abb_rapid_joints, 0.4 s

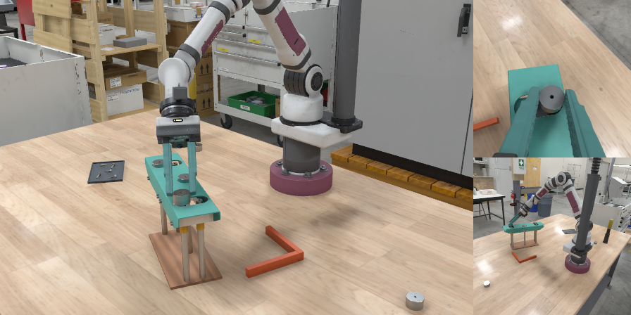R joints -3 30 101 56 42 67, 510 156 200, 42 56 -71, 80 -60 -1, 30. Camera 1021 874 600, -62 -69 -36, -74 67 -2
MoveAbsJ [-2.6,30.1,100.9,55.5,42.1,67.3], vmax, fine, tool0;
g_MoveTo 30.0;

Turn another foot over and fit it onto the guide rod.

MoveAbsJ [-2.6,30.4,101.5,56.6,41.7,66.2], vmax, fine, tool0;
g_MoveTo 0.0;
